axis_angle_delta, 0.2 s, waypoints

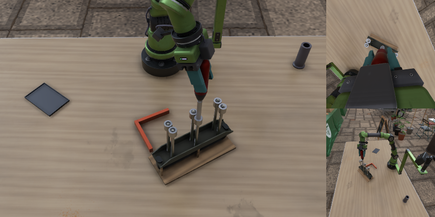R 447 115 355, 14 31 -94, 92 -39 0, 39. Camera 1025 34 956, -63 -2 -78, -1 100 -2

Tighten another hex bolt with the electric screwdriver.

position: 0.0 0.0 -0.5; rotation: 0.74 0.48 0.46 0.4; gripper: 2.9
